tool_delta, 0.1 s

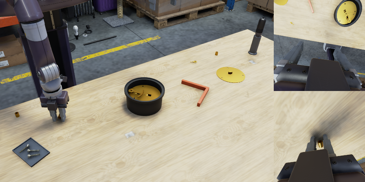R -312 742 772, -1 100 1, -100 -1 3, 25. L 108 387 1070, 0 100 0, -85 0 -52, 94. Base. Camera 1517, 0 62 79, 100 0 0

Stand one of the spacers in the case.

R500500502 L500500500
